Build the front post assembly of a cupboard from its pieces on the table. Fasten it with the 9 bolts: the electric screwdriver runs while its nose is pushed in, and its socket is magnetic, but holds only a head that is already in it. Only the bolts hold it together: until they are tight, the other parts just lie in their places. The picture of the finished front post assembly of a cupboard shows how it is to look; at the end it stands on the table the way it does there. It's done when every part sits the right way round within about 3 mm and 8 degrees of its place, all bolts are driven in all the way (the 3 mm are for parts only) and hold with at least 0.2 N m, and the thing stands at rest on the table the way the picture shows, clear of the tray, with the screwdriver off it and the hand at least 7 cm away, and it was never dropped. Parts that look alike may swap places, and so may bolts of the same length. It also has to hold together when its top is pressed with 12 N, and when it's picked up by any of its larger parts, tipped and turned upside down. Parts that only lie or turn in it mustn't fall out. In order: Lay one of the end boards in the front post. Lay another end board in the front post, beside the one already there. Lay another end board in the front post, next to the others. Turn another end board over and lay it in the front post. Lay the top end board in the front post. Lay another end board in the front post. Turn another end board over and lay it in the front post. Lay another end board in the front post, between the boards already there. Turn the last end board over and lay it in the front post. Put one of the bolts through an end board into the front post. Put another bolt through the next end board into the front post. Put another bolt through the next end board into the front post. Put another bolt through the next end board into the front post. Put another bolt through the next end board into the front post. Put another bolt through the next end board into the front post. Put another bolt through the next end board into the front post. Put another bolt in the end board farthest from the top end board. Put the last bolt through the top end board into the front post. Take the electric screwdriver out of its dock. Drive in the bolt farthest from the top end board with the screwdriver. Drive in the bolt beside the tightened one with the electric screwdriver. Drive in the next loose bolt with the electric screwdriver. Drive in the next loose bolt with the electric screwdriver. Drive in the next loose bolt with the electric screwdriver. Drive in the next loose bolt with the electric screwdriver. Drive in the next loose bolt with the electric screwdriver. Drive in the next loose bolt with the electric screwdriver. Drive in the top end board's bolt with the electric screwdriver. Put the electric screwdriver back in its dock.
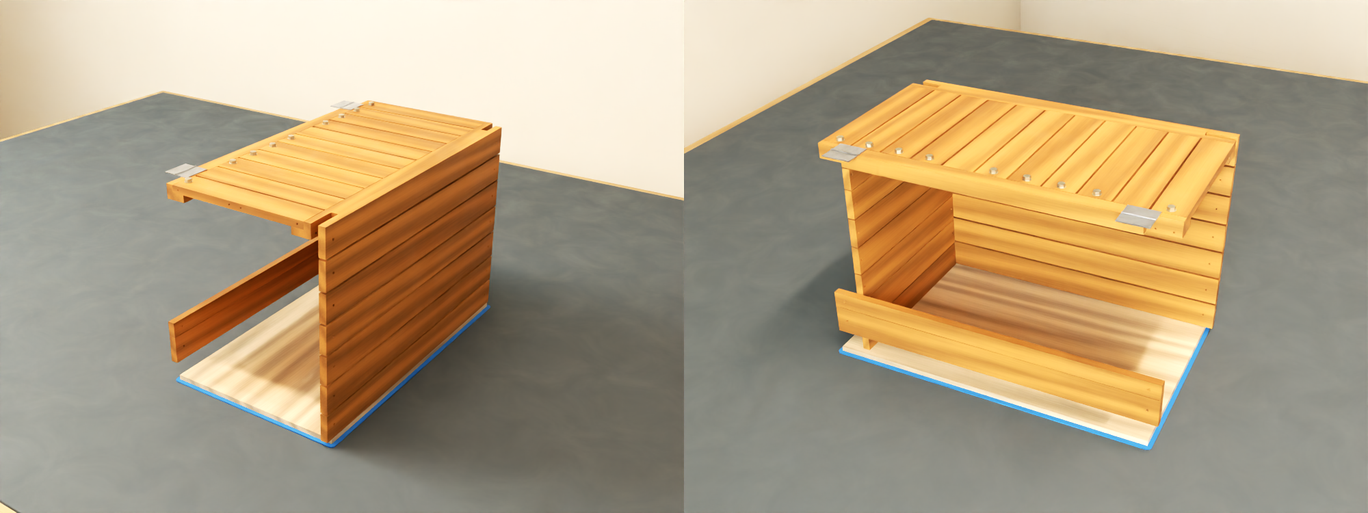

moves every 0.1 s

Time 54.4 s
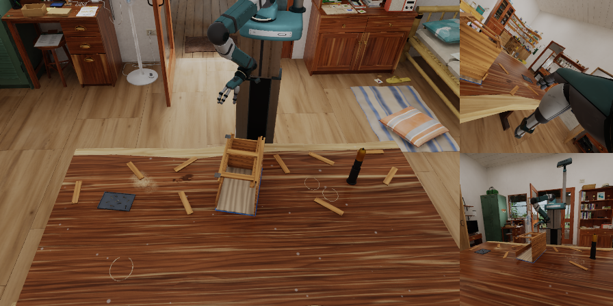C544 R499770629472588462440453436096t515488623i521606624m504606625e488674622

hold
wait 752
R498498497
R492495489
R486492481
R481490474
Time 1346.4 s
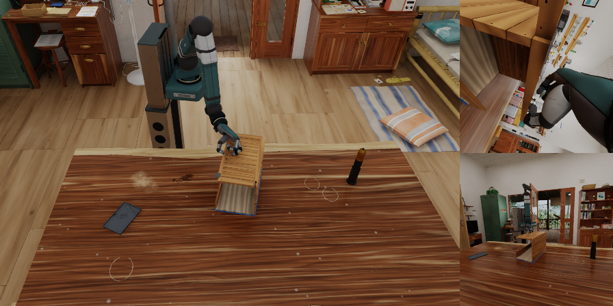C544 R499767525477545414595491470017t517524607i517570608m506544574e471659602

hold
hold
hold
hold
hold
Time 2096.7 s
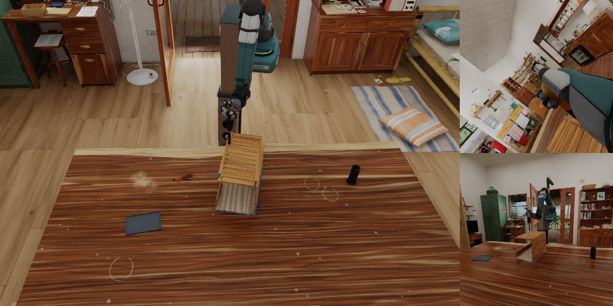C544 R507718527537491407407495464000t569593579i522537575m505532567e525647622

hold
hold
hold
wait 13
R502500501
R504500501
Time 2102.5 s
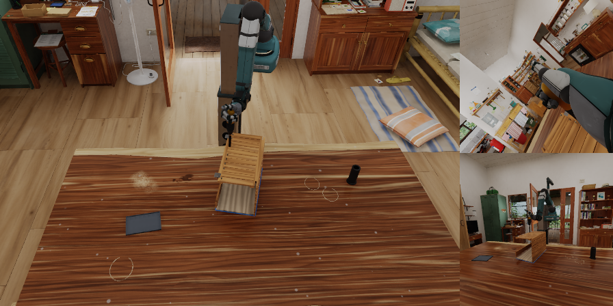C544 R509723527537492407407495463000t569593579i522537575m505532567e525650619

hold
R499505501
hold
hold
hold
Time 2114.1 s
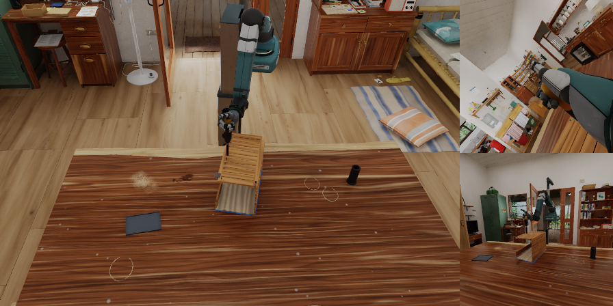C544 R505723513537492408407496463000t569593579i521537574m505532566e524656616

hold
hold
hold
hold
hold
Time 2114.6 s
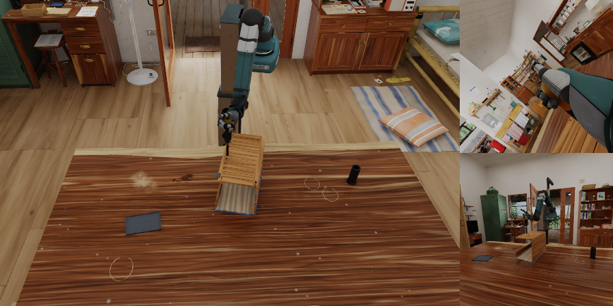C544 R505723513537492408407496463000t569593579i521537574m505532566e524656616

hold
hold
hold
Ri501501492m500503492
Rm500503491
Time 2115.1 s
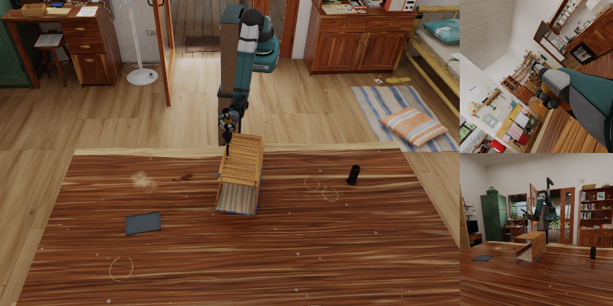C544 R506723513538492408407495463000t570593579i522536574m505531566e524656616

hold
hold
hold
hold
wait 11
R500502500
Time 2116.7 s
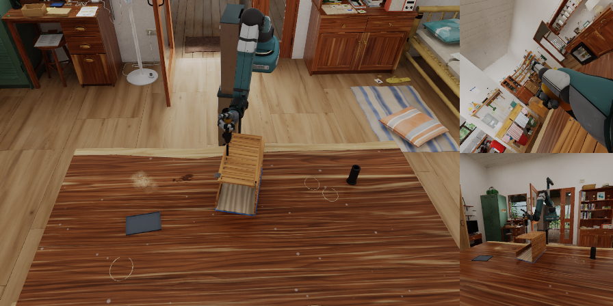C544 R505723513537492408407496463000t570593579i522536574m505531565e524656616

R500500500
R499497501
R499495501
R500493501
R501490501
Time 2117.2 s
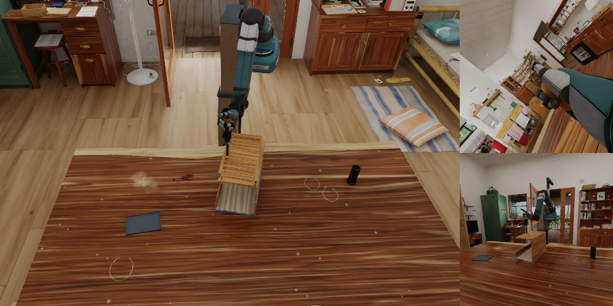C544 R505721513537491408407496463000t569593579i522536574m505531565e524655617

R501492501
R501495500
R500496496
R499495490
R498495486
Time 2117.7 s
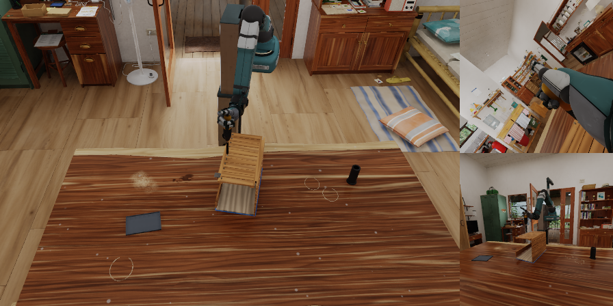C544 R505718511537491408407496463000t569593579i522536574m505531565e525654617

R496496484500500501500
R496499488
R498503494
R499504499
hold
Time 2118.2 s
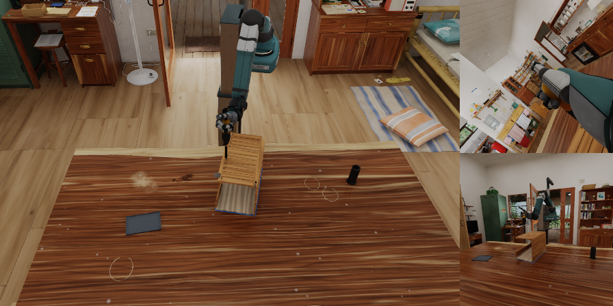C544 R504718506538491408407495463000t569593579i522536573m505531565e524657615

hold
R500499500
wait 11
R501501500
R502502500
R502503500
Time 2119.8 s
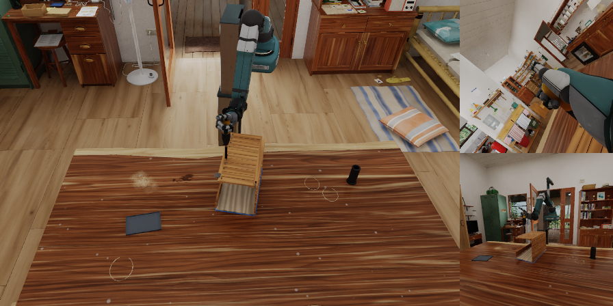C544 R504719506538491408407495463000t569593579i522536573m505531564e524657615

R501503500
R501504500
R500505500
R500507500
R500508500
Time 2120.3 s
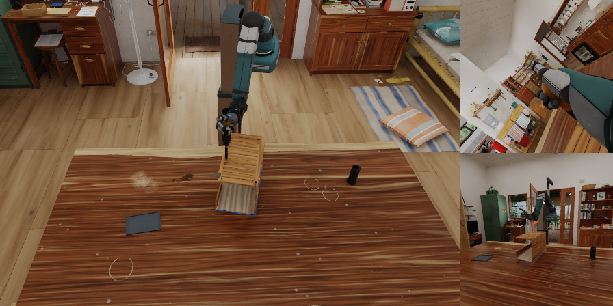C544 R504721506538491408407495463000t569593579i522536573m505531564e524659614

R500507500
R500506500
hold
hold
R500505500
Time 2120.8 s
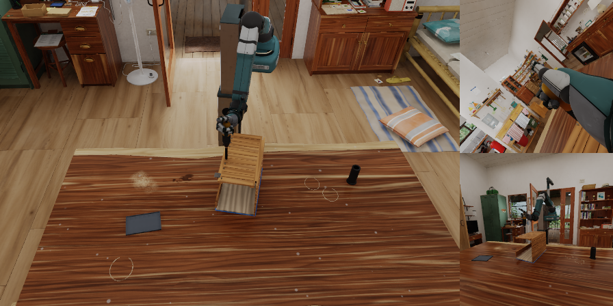C544 R504721506538492408407495463000t569593579i522536573m505531564e524659614

hold
R500505500
hold
hold
hold
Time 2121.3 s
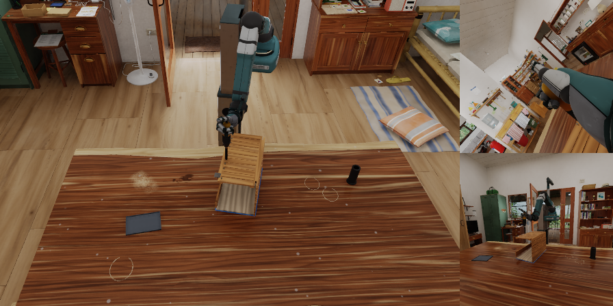C544 R504722506538492408407495462000t569593579i522536573m505531564e524659614

R500505501
hold
hold
hold
hold
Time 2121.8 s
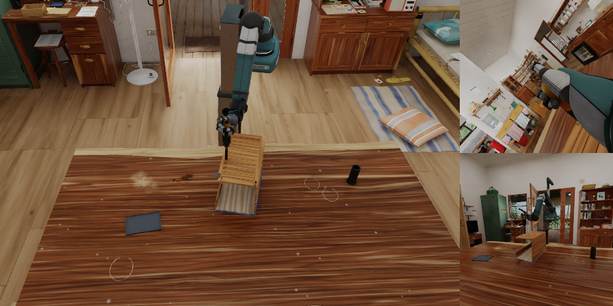C544 R504722506538492408407495462000t569593579i522536573m505531564e524659614

R500504501
hold
hold
hold
R499505500
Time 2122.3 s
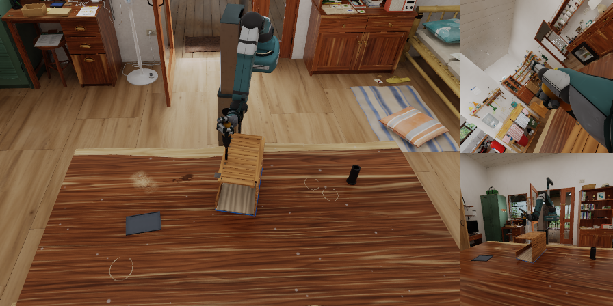C544 R505722506538492408407495462000t569593579i522536573m505531564e524659614

R499505501
hold
hold
hold
R500505501
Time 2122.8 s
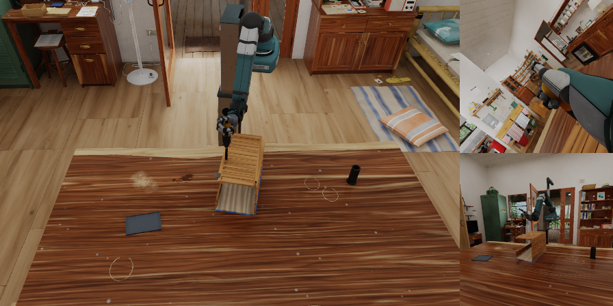C544 R504722506538492408407495462000t569593579i522536573m505531564e524659614

hold
R500505500
R499505499500500499500
hold
hold
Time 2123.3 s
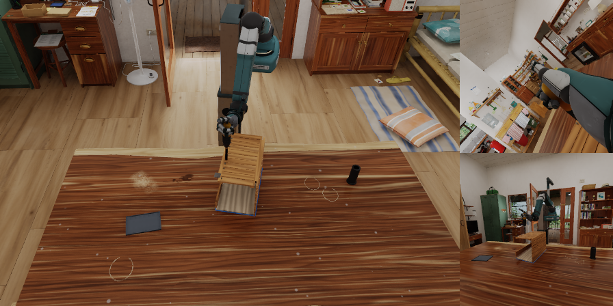C544 R505722506538492408408495462000t569593579i522536573m505531564e524660614

hold
hold
R499505500
hold
hold
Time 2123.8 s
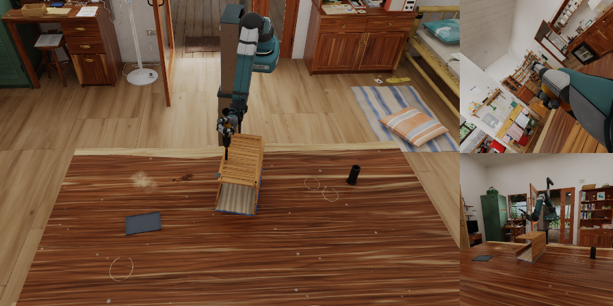C544 R505723506538492408408495462000t569593579i522536573m505531564e524660614

hold
hold
hold
R499505501
hold
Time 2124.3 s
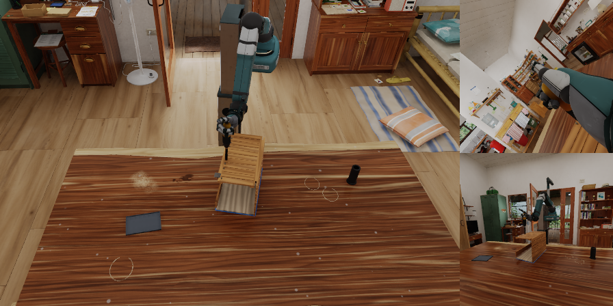C544 R504723506538492408407495462000t569593579i522536573m505531564e524660614

hold
hold
hold
hold
hold
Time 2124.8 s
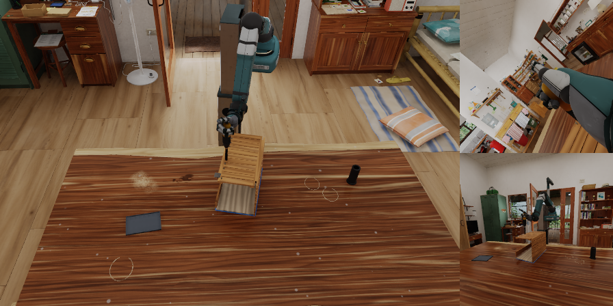C544 R504723506538492408407495462000t569593579i522536573m505531564e524660614

hold
hold
hold
Ri500501492
R497504500
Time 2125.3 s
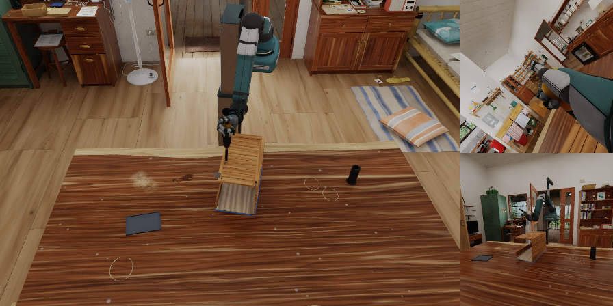C544 R505723506538492408408494462000t570592579i522535573m505531564e524660614

hold
hold
hold
hold
hold
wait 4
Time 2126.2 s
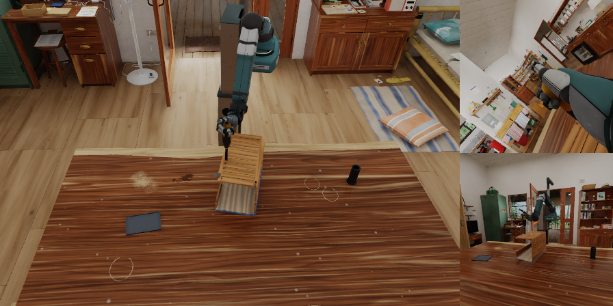C544 R504723506538492408407495462000t569593579i521535573m505531564e524660614

hold
hold
hold
hold
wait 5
R500501501
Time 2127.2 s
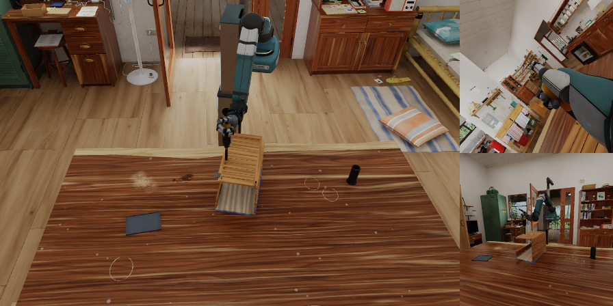C544 R504723506538492408407495462000t569593579i521535573m505531564e524660614

R500497502
R499495502
R499494501
R500491500
R500491500
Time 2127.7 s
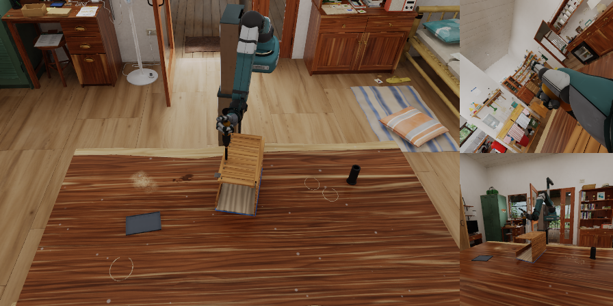C544 R504720506538491408407495462000t569593579i521535573m505531564e524658615

R500494500
R499496499
R498496494
R498496488
R497496485500500501500
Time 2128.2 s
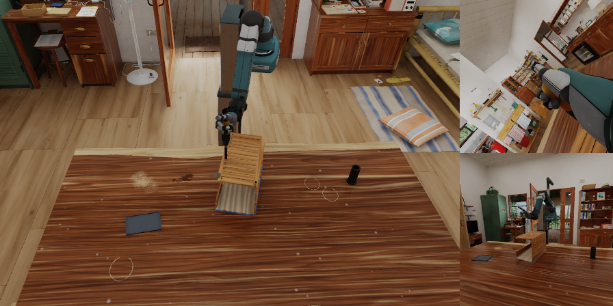C544 R503718503538491408407495462000t569593579i521535573m505531564e524658615

R497497486
R498500492500500500500
R499503497
R500502499
hold
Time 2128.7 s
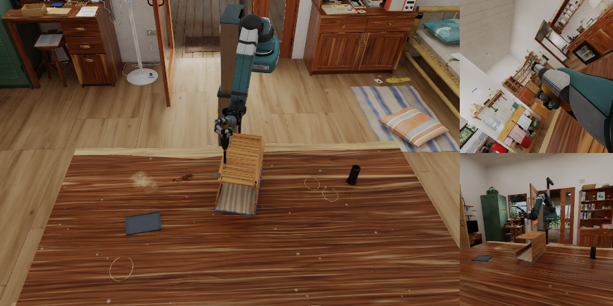C544 R503718499538490408407495462000t569593579i521535573m505531564e524661613

R500500500
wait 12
R500500501
R501500502
R501501502
R501501501
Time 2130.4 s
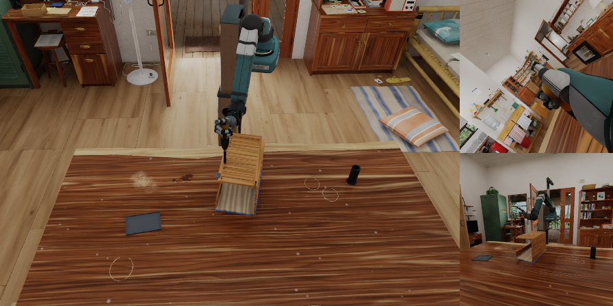C544 R503719499538490408407495462000t569593579i521535573m505531564e524661613

R501502501
R501503500
R501504500
R501505500
R500507501
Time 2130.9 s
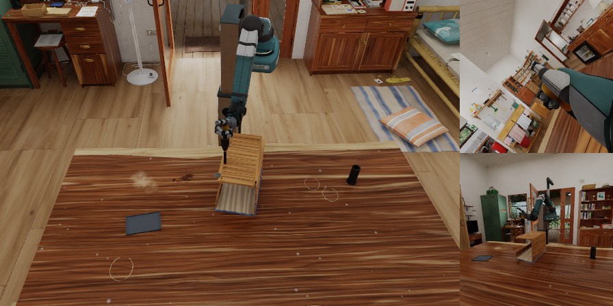C544 R503720499538490408408495462000t569593579i521535573m505531564e524662612

R500508500500500500500
R500507500
R500506501
hold
hold
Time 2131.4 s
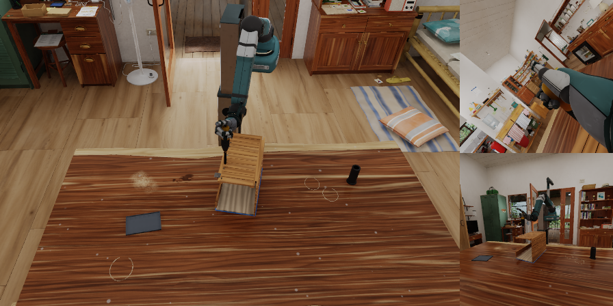C544 R503721499538491408408494462000t569593579i521535573m505531564e524663612

hold
hold
hold
hold
hold
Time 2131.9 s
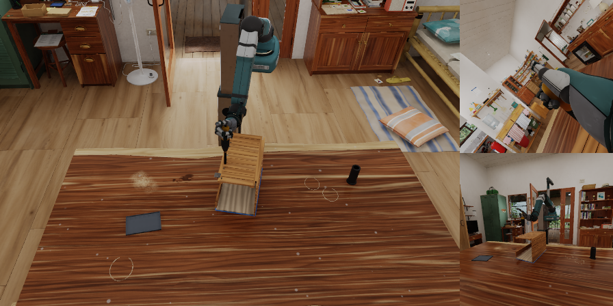C544 R503721499538491408408494462000t569593579i521535573m505531564e524663612

R500505500
hold
hold
R499504501
hold
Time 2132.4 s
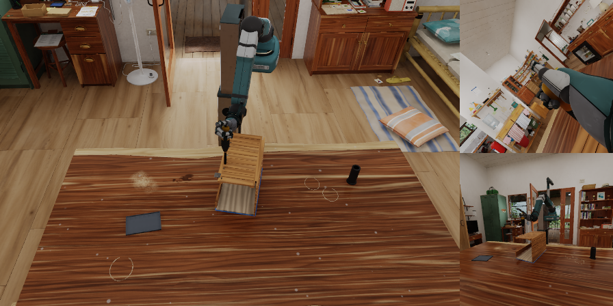C544 R503722499538491408408494462000t569593579i521535573m505531564e524663612

hold
R499505500
hold
R499505500
hold
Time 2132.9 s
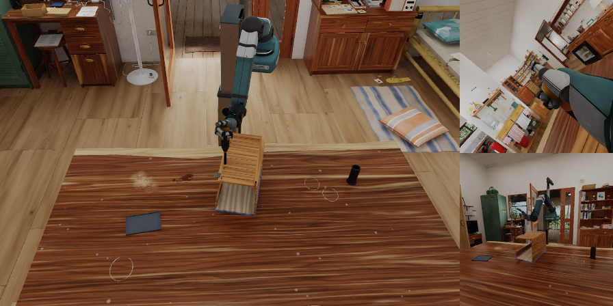C544 R503722499538491408408494462000t569593579i521535573m505531564e524663612

hold
hold
hold
R500505500
hold
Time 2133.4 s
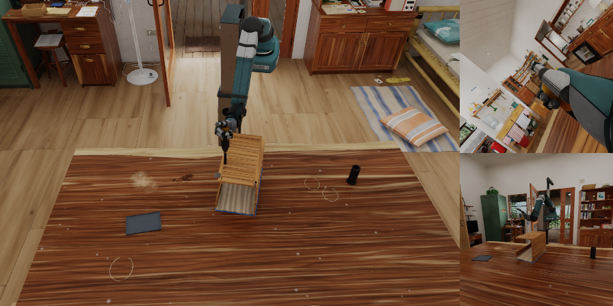C544 R503722499538491408408494462000t569593579i521535573m505531564e524663612

hold
R499505500
hold
R500505501
R500505501
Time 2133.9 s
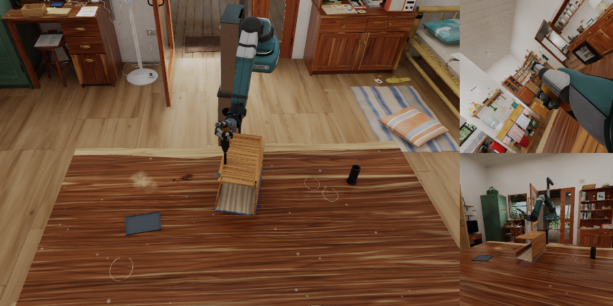C544 R503722499538491408408494462000t569593579i521535573m505531564e524663612

hold
hold
hold
hold
hold
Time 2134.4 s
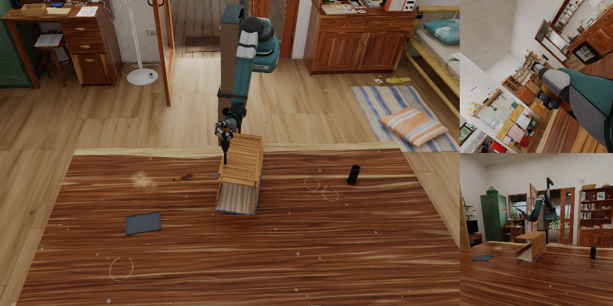C544 R503722499538491408408494462000t569593579i521535573m505531564e524663612

hold
R500505501
hold
R499505500
hold
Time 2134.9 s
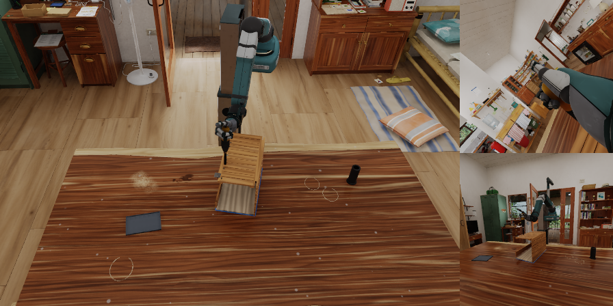C544 R503722499538491408408494462000t569593579i521535573m505531564e524664612

R499505500
hold
hold
hold
hold
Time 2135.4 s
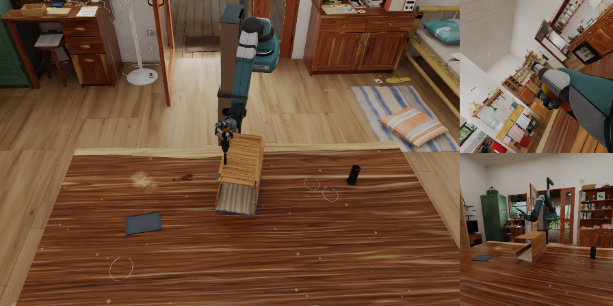C544 R503723499538491408408494462000t569593579i521535573m505531564e524664612

hold
Ri501501492
hold
hold
R498505501
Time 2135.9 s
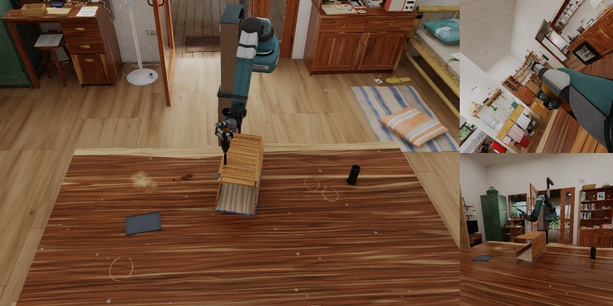C544 R503723499538491408408494462000t569592579i522534572m505530563e524664612

hold
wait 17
R500503500
R500500500
R500497501
R500495501
